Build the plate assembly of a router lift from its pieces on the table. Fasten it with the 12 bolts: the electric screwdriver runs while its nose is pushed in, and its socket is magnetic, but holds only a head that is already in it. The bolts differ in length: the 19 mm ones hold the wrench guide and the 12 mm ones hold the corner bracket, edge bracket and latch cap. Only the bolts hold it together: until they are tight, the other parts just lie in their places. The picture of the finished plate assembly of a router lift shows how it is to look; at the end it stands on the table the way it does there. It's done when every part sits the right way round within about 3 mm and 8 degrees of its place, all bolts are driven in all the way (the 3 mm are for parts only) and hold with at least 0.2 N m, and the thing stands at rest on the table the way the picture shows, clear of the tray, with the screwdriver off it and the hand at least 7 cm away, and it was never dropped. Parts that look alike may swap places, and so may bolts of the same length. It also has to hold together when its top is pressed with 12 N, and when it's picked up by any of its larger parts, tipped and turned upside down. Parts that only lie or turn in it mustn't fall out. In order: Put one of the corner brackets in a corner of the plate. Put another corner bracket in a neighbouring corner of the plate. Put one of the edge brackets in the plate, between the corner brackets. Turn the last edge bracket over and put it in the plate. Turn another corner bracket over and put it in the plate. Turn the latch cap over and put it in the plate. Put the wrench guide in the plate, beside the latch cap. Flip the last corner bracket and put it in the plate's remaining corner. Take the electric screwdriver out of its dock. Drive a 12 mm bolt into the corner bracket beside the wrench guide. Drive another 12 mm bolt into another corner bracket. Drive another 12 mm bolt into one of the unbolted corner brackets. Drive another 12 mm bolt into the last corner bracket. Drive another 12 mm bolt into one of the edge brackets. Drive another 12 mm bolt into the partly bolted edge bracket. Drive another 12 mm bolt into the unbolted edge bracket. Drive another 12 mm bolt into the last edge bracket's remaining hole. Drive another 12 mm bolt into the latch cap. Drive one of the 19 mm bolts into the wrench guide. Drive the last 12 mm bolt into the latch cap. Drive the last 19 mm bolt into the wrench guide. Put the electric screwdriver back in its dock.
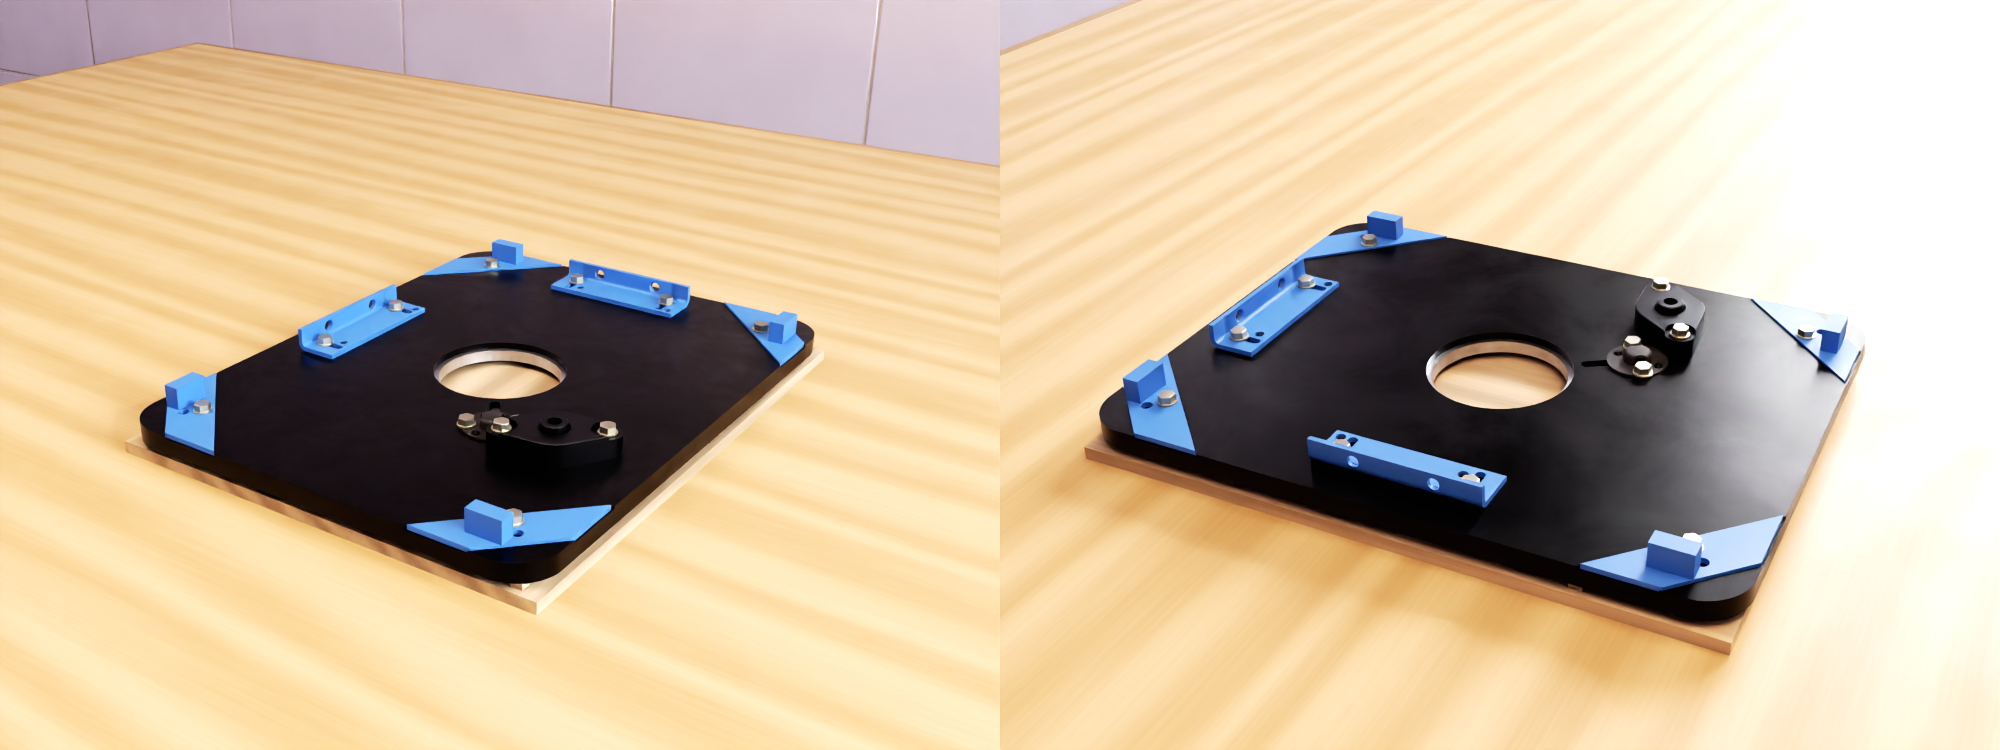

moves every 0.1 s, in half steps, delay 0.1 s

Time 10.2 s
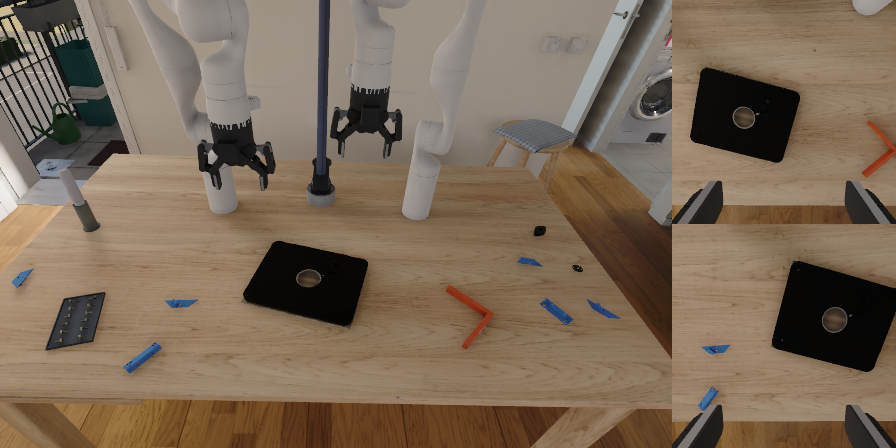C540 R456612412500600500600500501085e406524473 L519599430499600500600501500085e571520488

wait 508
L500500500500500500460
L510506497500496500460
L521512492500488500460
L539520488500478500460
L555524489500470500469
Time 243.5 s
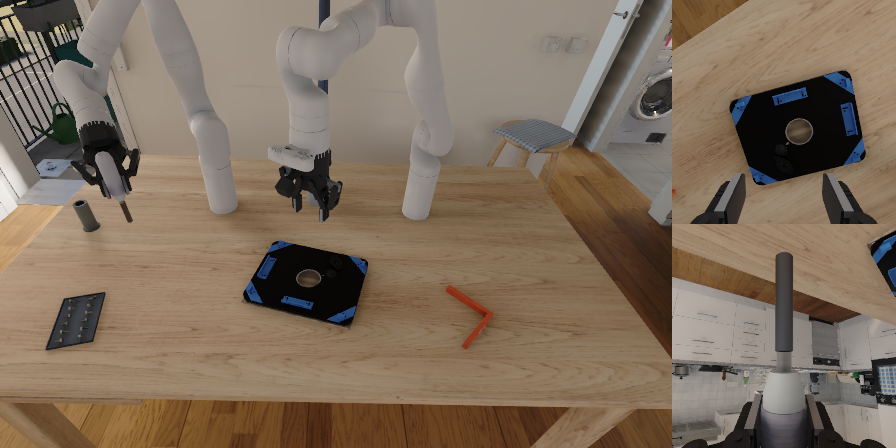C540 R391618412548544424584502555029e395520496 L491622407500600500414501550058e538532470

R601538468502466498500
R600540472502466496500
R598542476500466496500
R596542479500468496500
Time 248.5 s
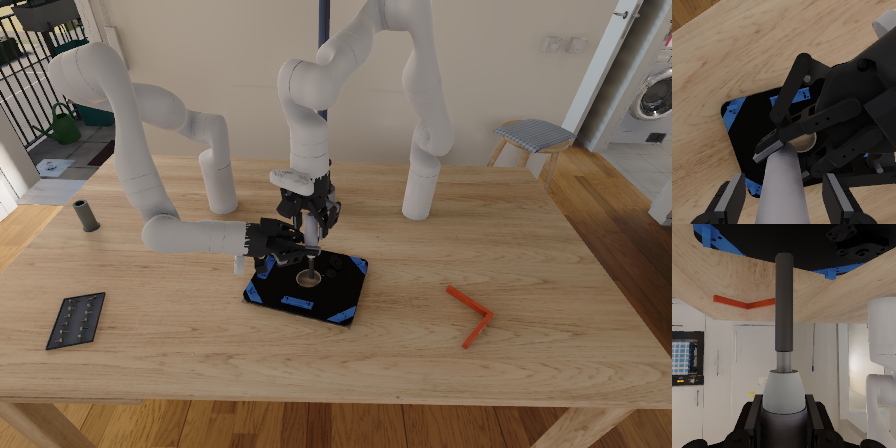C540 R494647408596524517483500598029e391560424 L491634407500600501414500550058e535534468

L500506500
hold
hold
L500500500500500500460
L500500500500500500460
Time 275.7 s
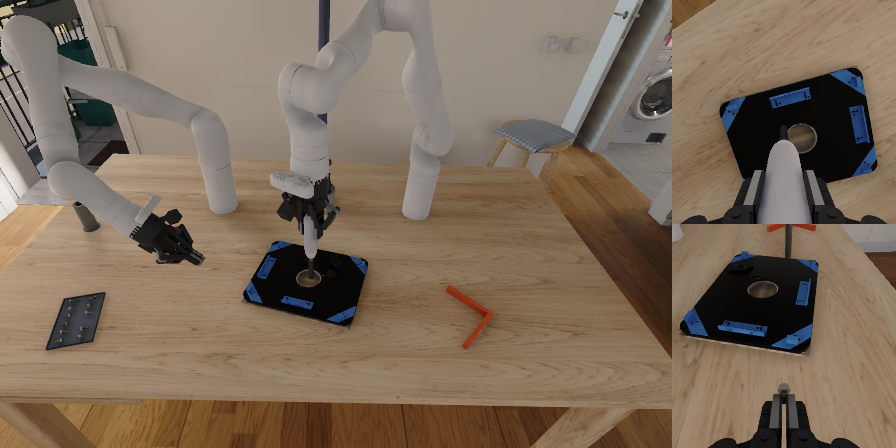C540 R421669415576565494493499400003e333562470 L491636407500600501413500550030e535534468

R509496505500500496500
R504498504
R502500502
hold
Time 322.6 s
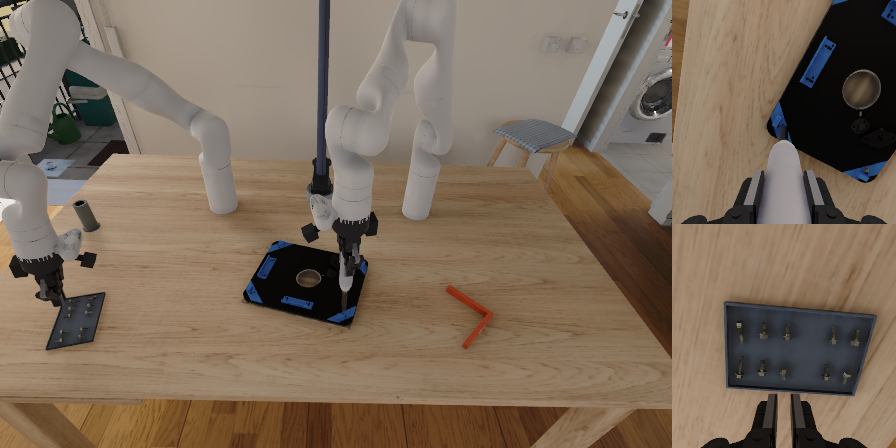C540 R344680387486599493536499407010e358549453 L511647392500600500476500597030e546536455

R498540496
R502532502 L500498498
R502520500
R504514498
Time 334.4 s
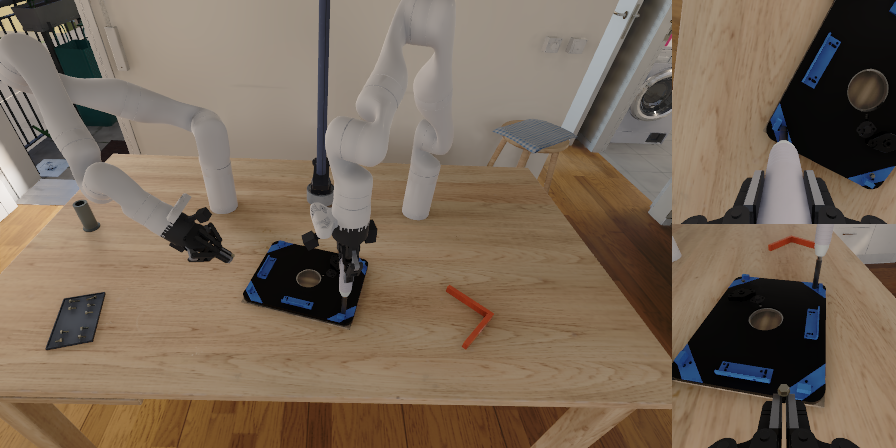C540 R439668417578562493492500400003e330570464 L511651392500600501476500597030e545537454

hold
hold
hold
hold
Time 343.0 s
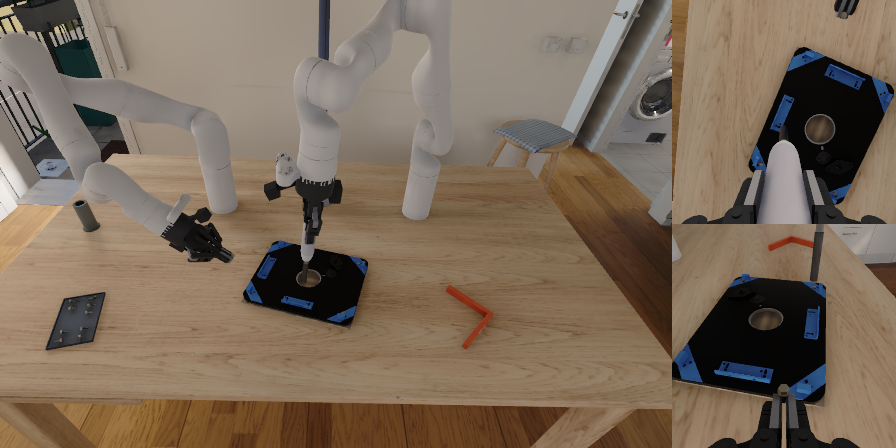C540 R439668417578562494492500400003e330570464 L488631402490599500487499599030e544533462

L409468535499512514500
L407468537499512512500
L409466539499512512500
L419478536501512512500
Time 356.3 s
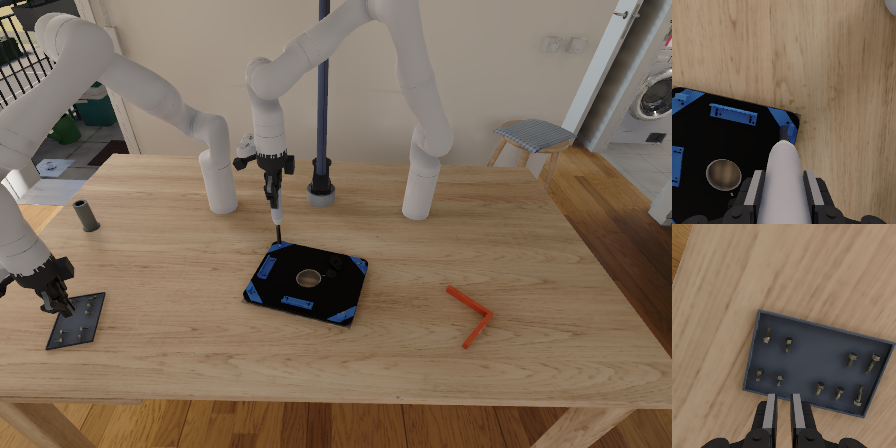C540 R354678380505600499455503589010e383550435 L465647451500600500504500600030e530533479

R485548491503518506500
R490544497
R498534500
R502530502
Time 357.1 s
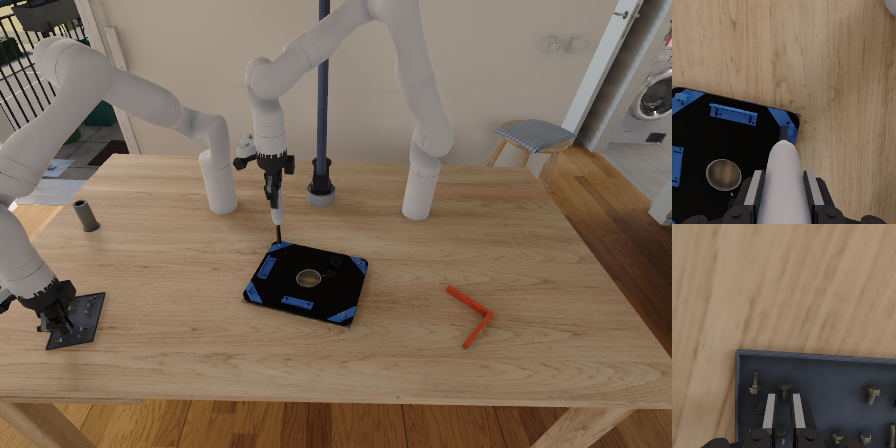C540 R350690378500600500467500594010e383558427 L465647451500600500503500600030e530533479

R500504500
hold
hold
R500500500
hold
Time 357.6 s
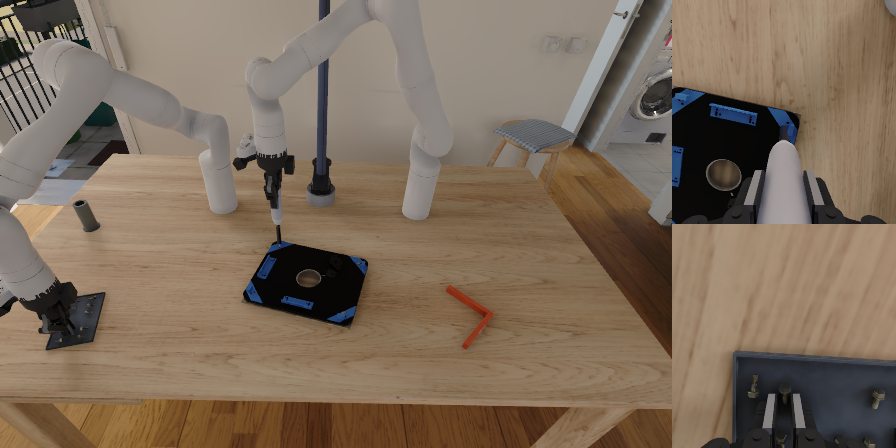C540 R350692378500600500467500594010e383559427 L465647451500600500504500600030e530533479

hold
hold
hold
hold
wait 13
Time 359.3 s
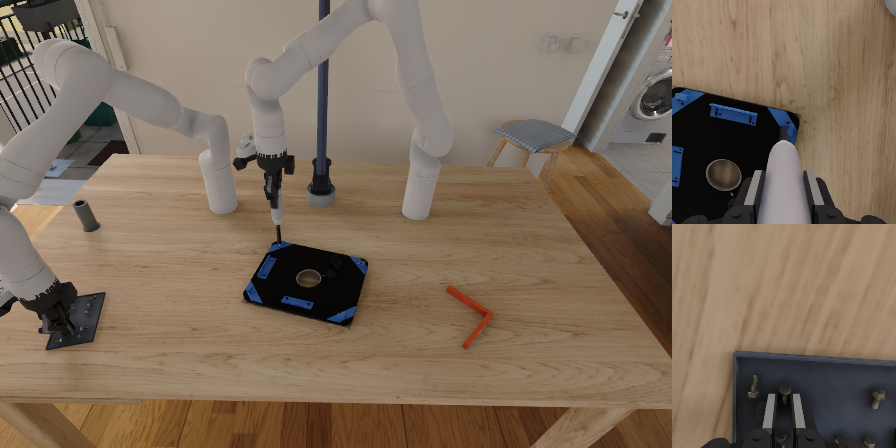C540 R350692378500600500467500594010e383559427 L465647451500600500504500600030e530533479

hold
hold
hold
hold
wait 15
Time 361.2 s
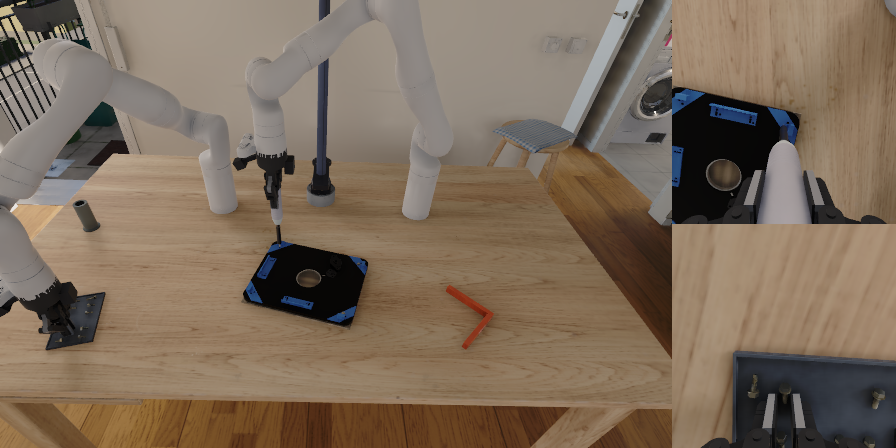C540 R350692378500600500467500594010e383559427 L465647451500600500504500600030e530533479

hold
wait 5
R500500500500500500490
L500500500
hold
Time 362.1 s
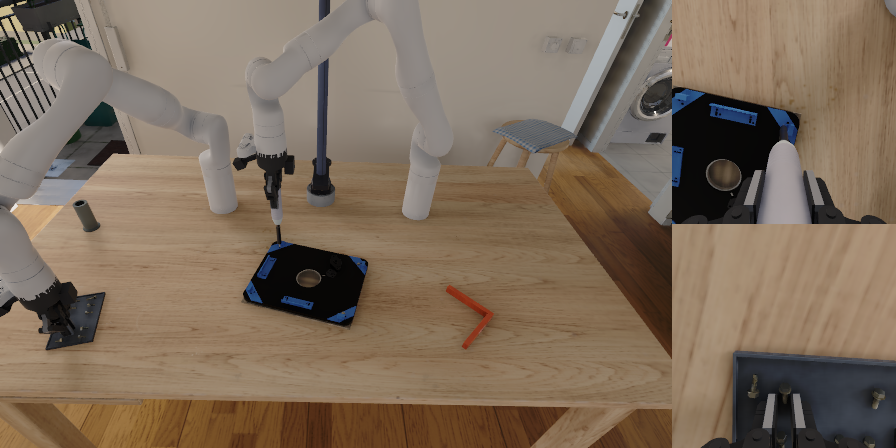C540 R350692378500600500467500594010e383559427 L465647451500600500504500600030e530533479

L500502498
L498502498
hold
L500500500
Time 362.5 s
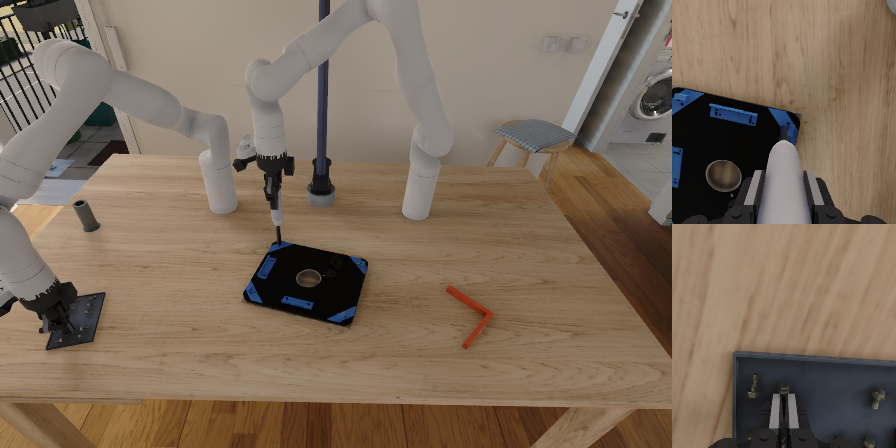C540 R350692378500600500467500594003e383559427 L464648451500600500503500600030e529533479

L500502502
L500502502
L500502500
L500502500
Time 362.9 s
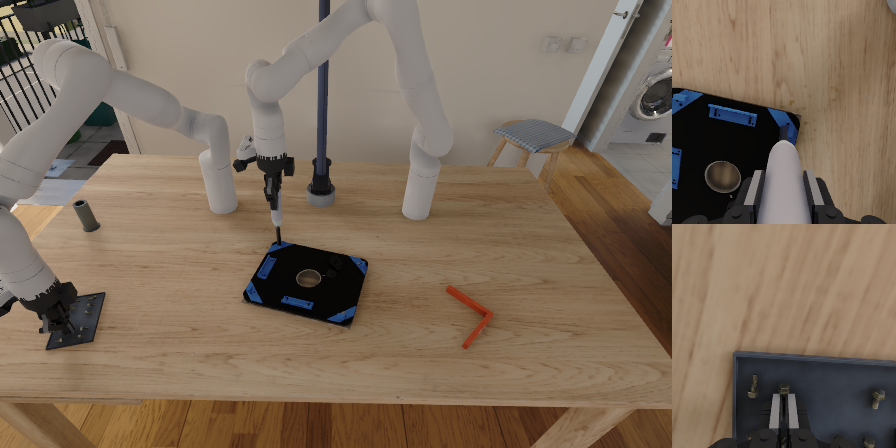C540 R350692378500600500467500594003e383559427 L464648451500600500503500600030e529533479

hold
hold
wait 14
R500488502 L500500500
R500472502 L502504500
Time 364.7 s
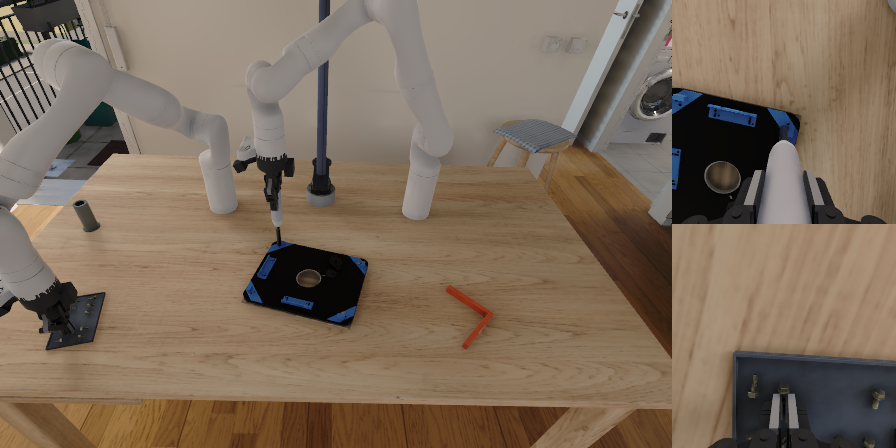C540 R351691378500600500467500594003e383559427 L464649451500600500504500600030e529533479

R504450504498494500500 L502506500
R517438508500484496500 L500508502
R525446510499476492500 L500506502
R529470513499468490500 L500510502
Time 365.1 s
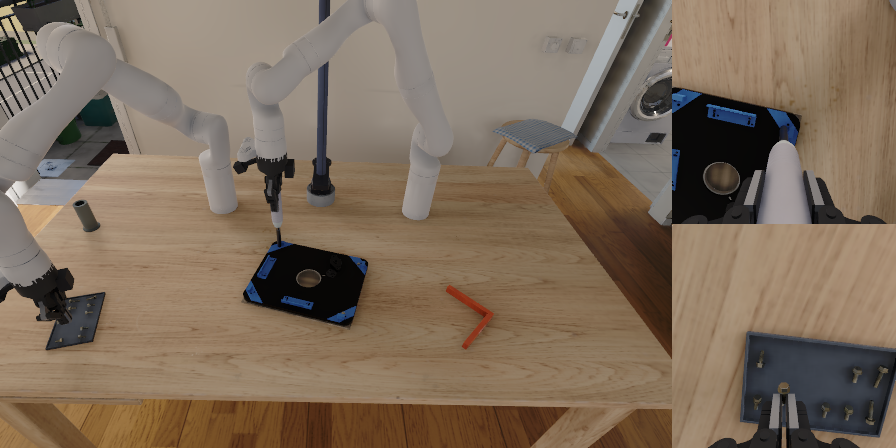C540 R353681379502600499460502592003e384553432 L464650451500600500503500600030e529534479

R532492519497464488500
R534496519495464486500 L500510500
R532494519495464488500
R532494519495464488500
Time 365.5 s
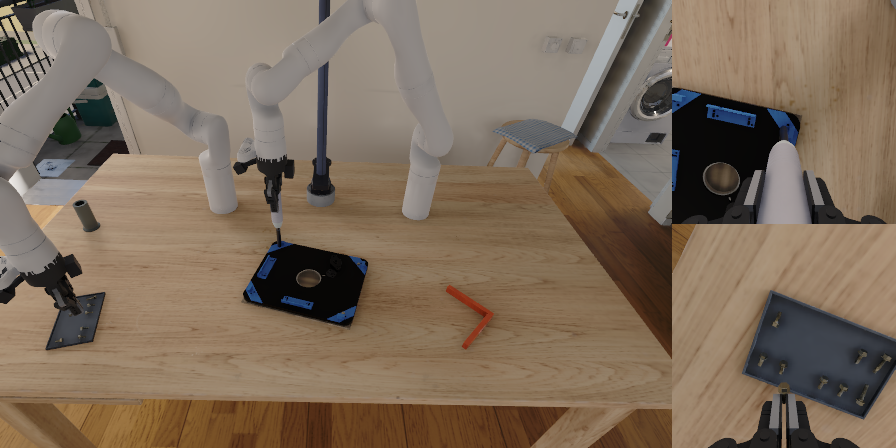C540 R359678382510599498439508579003e381549437 L464650451500600500504500600030e529534479

R534494519495464488500
R532496517495464486500
R536496517493464487500
R534494519491466489500 L500510502
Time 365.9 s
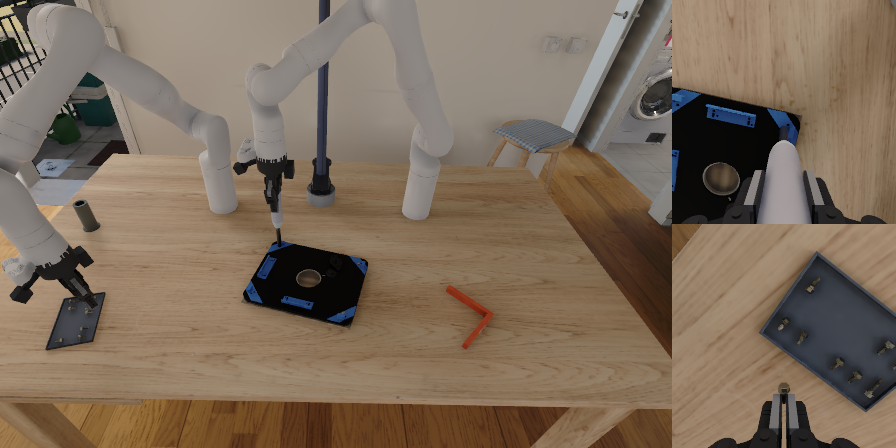C540 R367677387520598498419518556003e375547443 L464650451500600500503500600030e528534478

R532492519491466489500
R532492519491464489500
R532494521491464489500 L500510502
R534496521489466489500
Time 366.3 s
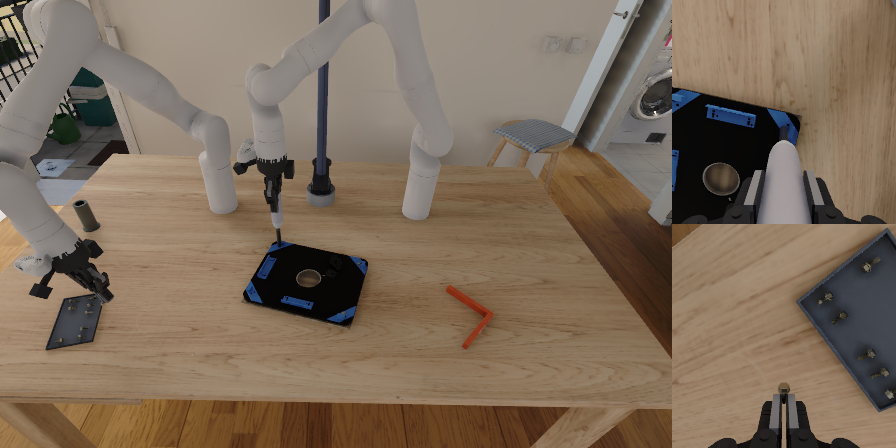C540 R373676390527596497410526535003e372545447 L464650451500600500503500600030e528534479

R534496521487466487500
R534496519487466487500 L502510500
R534496517487466489500
R534498517487466489500 L502510500
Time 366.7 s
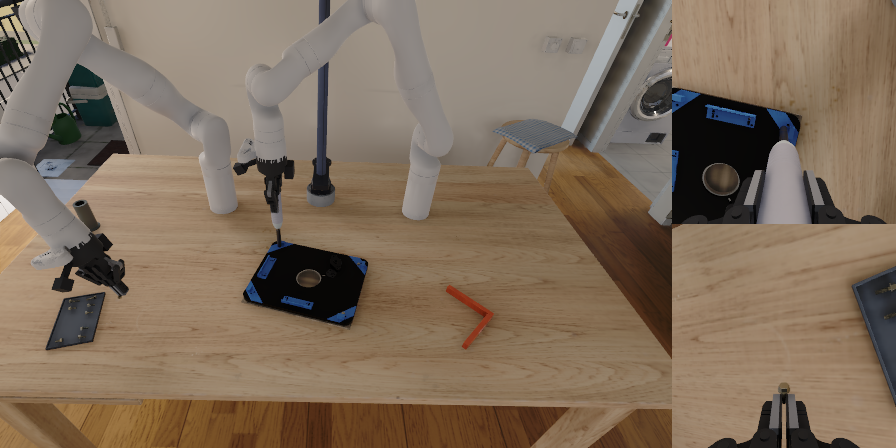C540 R381675394535594496407535509003e367544452 L464651451500600500504500600030e528534479

R534498519485466489500
R534496519485468487500 L500510500
R536494517485468487500
R532494517483468490500 L500512500
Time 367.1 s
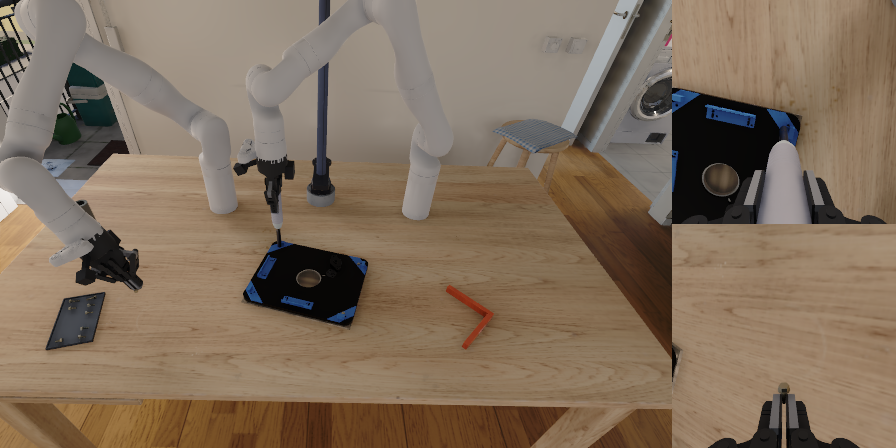C540 R388674398543590495411541482003e362545456 L464651451500600500503500600030e528534478

R532496517481468490500
R530496517481468490500 L500512502
R532496519483468488500
R532494517481468490500
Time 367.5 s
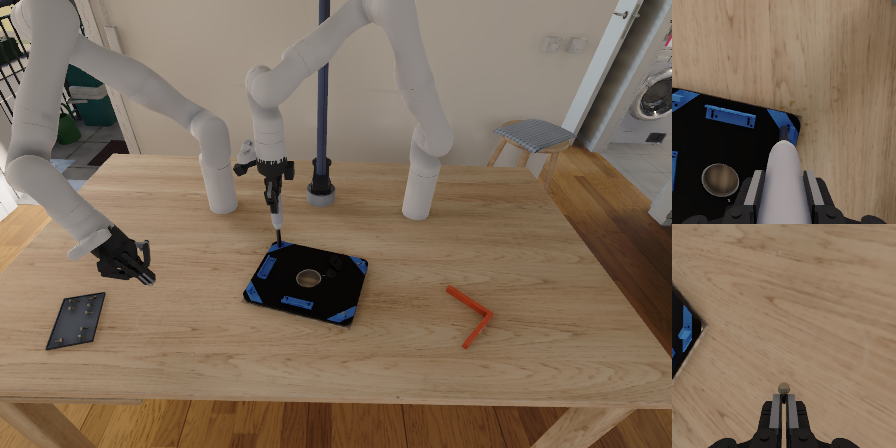C540 R395673401550586495421543456003e356546460 L464651451500600500503500600030e528534478

R532496519479470490500 L500512500
R534496517479470490500
R534494519479470488500 L502514500
R536492517479470488500
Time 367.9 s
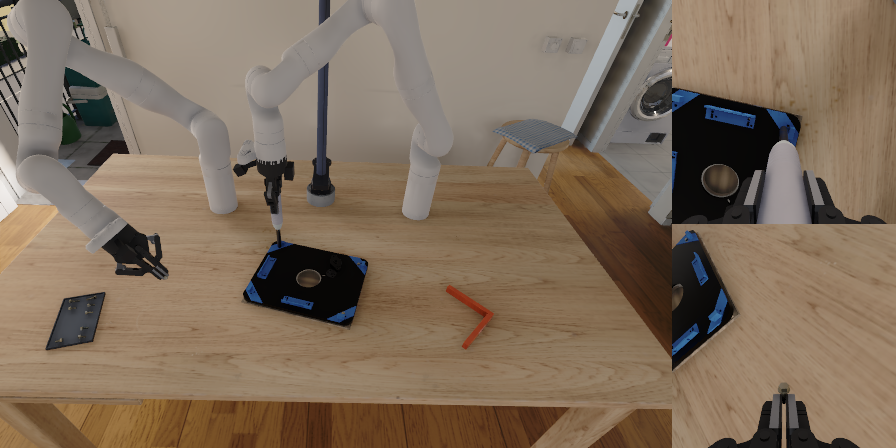C540 R402672405558582494437540434003e350549464 L464651451500600500503500600030e528534478

R534494519477472490500
R534494519477472490500 L500512500
R532494519475472490500
R532496519475472490500
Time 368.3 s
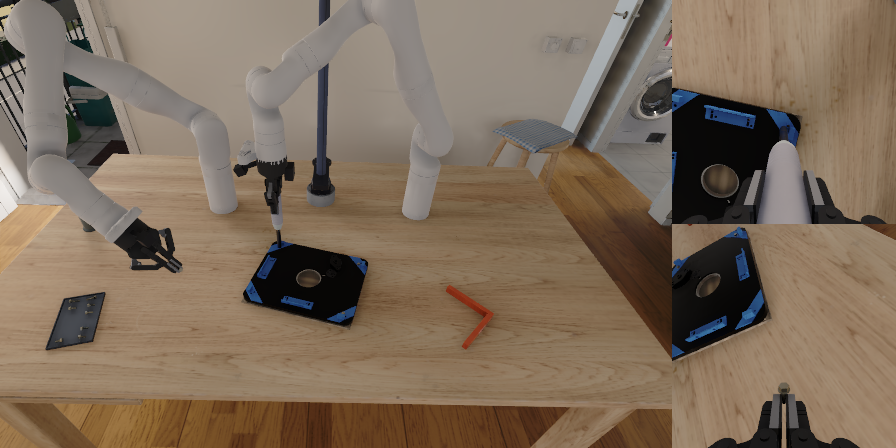C540 R409670409564576494455531416003e343553468 L464652451500600500503500600030e528534478

R532496521475474488500
R532494521475474488500 L500512498
R532494521473474491500
R534496519475476490500
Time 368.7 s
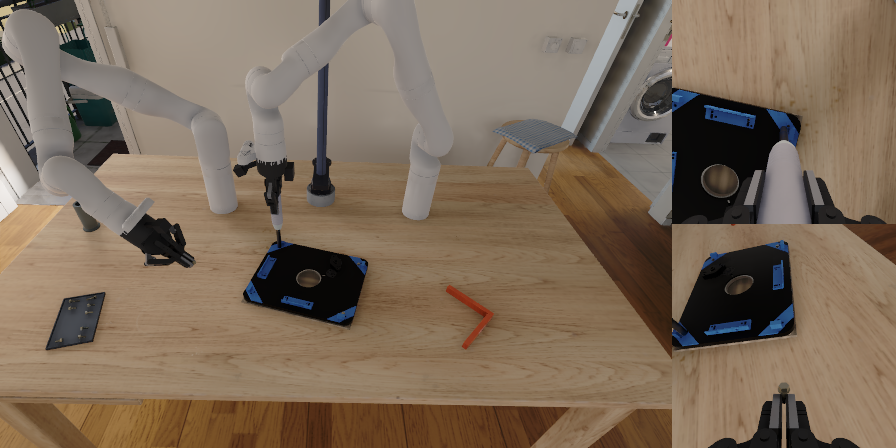C540 R416669413571570493475516405003e335559471 L464652451501600500503500600029e528534478

R530498515477480492500 L502504500
R521498512483484494500 L502494500
R515496509487488495500 L502482502
R509498505494494497500 L502472502
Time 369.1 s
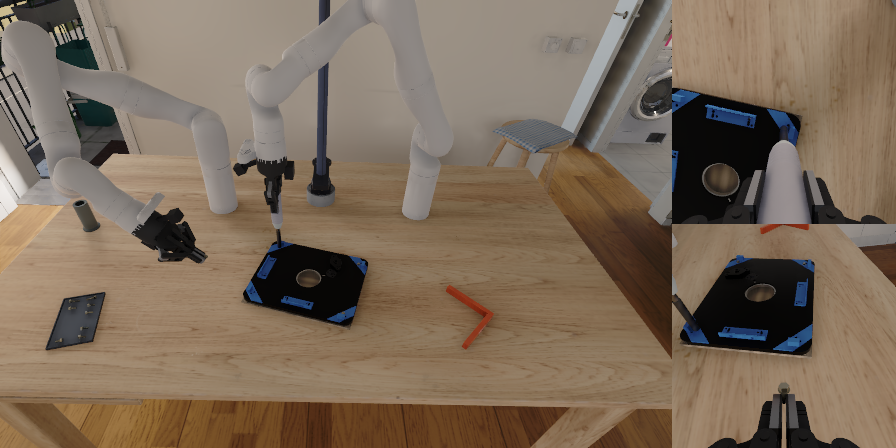C540 R422668416576565493490501401003e328567474 L464651451500600500503500600029e529534478

R504500502496496498500 L500454504
R502500500 L500448502
L500458502
L500470500
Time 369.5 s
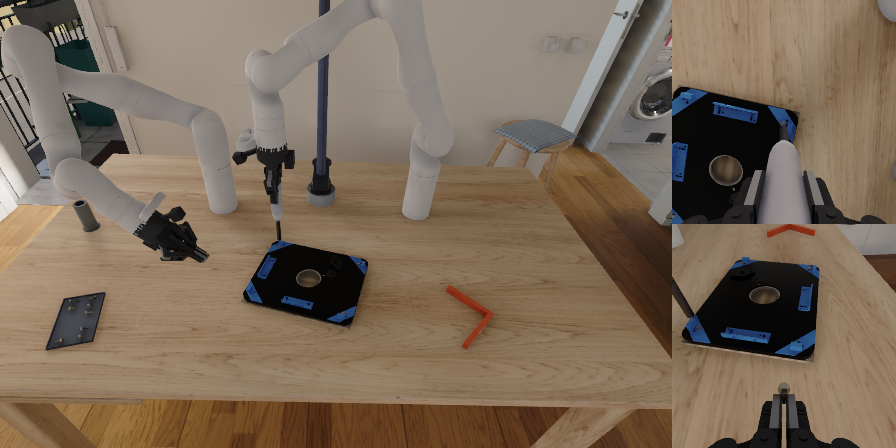C540 R423668416576564493492500400003e328568474 L465641451500600500504500600029e532532480

L498484500
L500492500
hold
hold
hold
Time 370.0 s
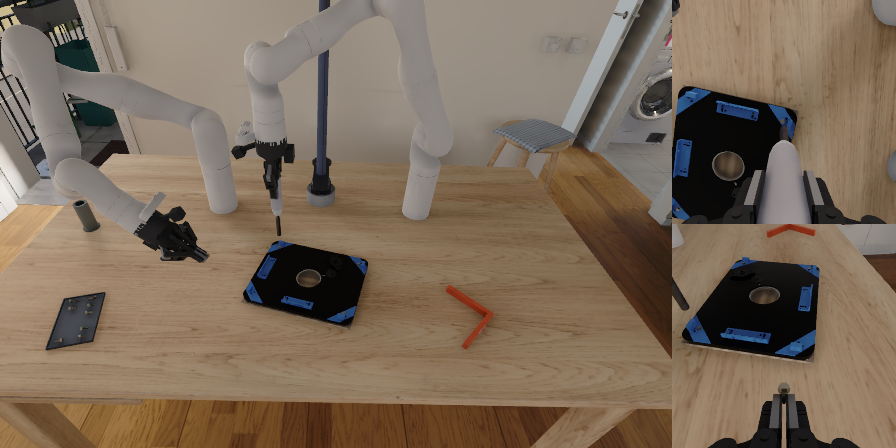C540 R423668416576565493492500400003e328568474 L465639451500600500503500600029e533531480

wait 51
L497496494500500502500
L492490481501502506500
L484482463499506514500
L478470442500510522500e525494484
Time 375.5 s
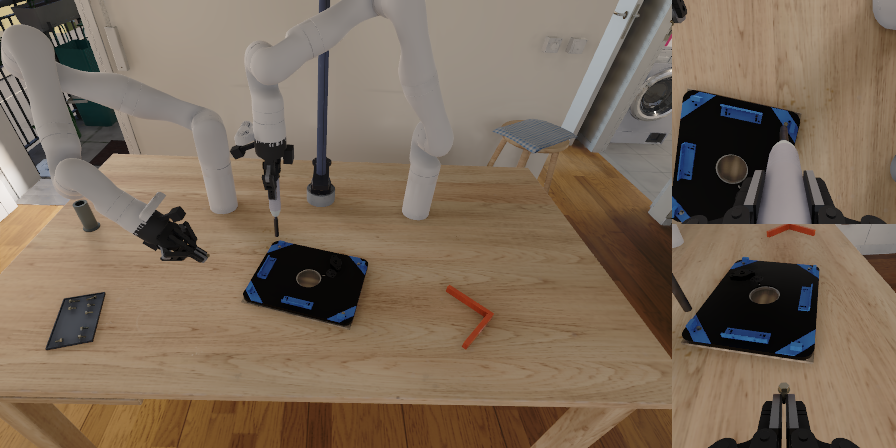C540 R423668416576565493492500400003e328568474 L464638449497600500505500600029e533531480

L473462426501512528500
L465458413499512532500
L461458411499512536500
L459458410499512536500
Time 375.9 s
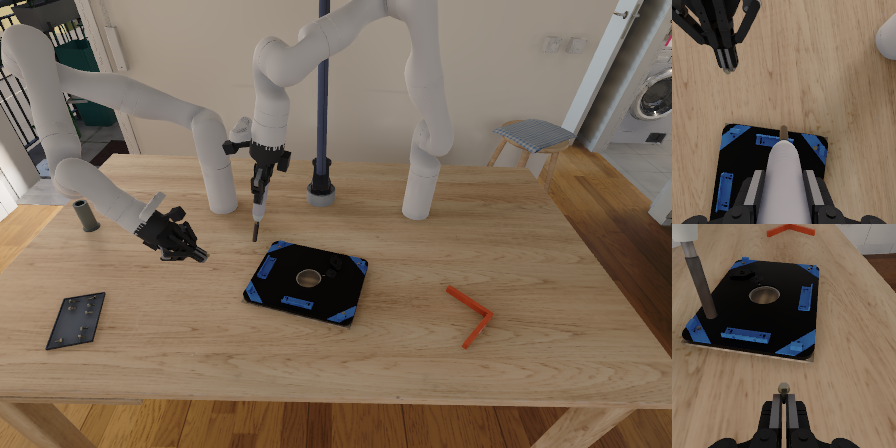C540 R423668416576565493492500400003e328568474 L457631433477597501513502599029e539530474

L461466413499512534500
L463476427501512528500
L469492449500508520500
L475506474499504512500
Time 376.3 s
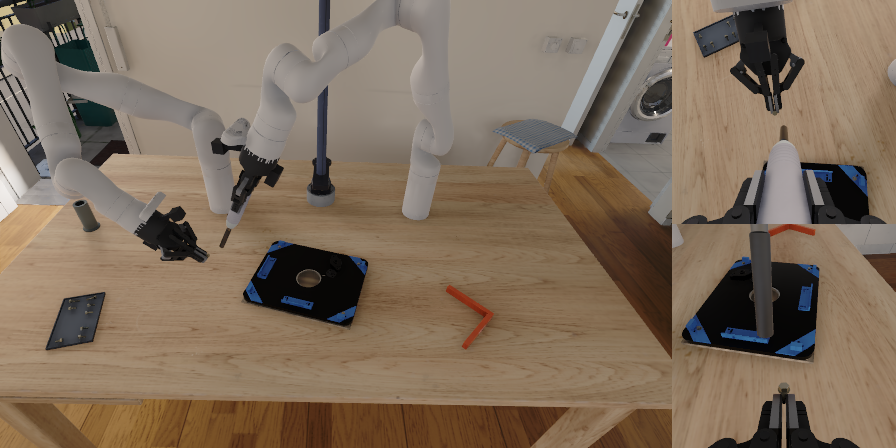C540 R423668416576565493492500400003e328567474 L450625417457590504521506598029e543533463

L483516492
L488514499500500502500
L494506501
L496502502
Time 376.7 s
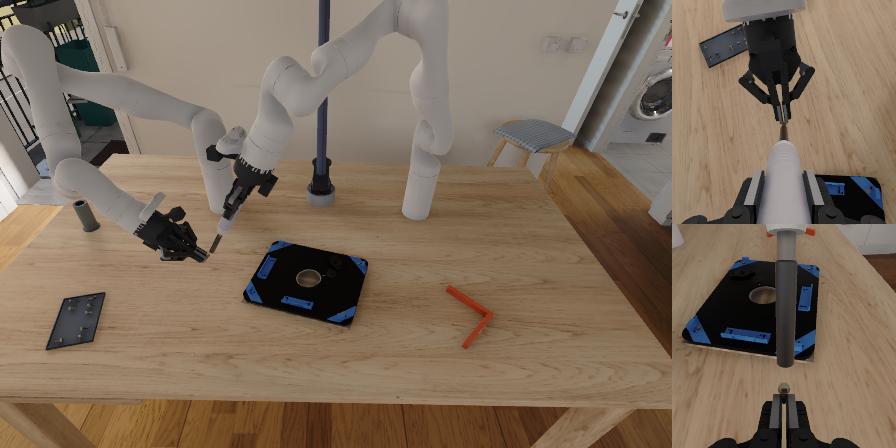C540 R423668416576565493492500400003e328568474 L446627415453588504522507597029e542536459

L498500502
hold
hold
hold
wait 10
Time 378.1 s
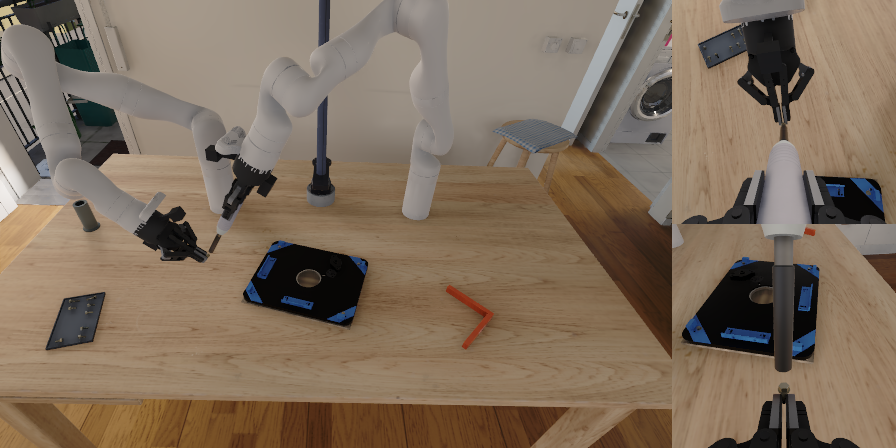C540 R423668416576565493492500400003e328568474 L446628415454588504522507597029e542536459

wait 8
L498502500
L494506501
L492510501
L492510501
L496506498
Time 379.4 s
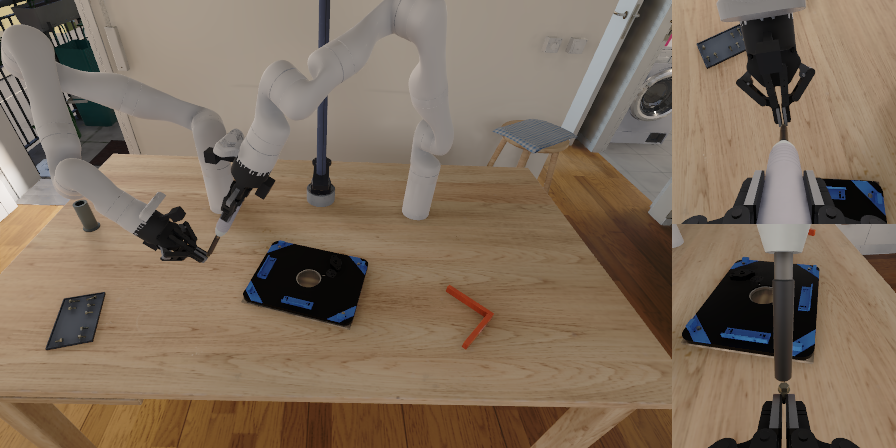C540 R423668416576565493492500400003e328568474 L445629415454588504522507597029e541536458

L496504500
L498502500
L498502502
L498502500
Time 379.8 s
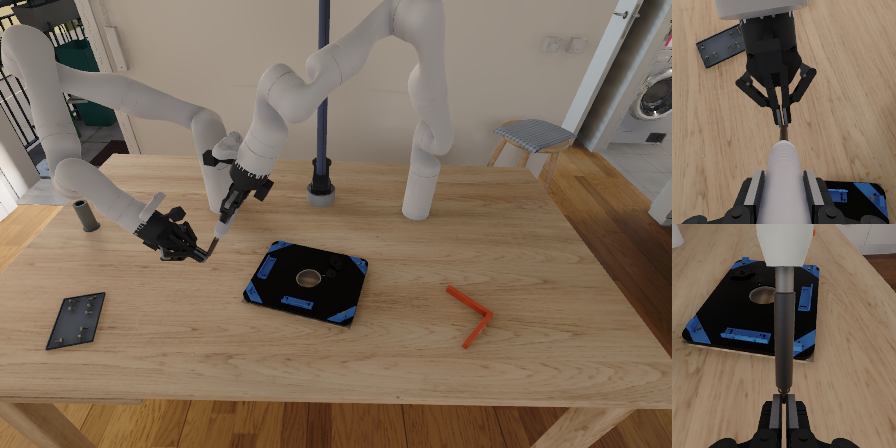C540 R423668416576565493492500400003e328568474 L444630415454588504522507597029e540537458

hold
L498500500
L498500500
L498500500
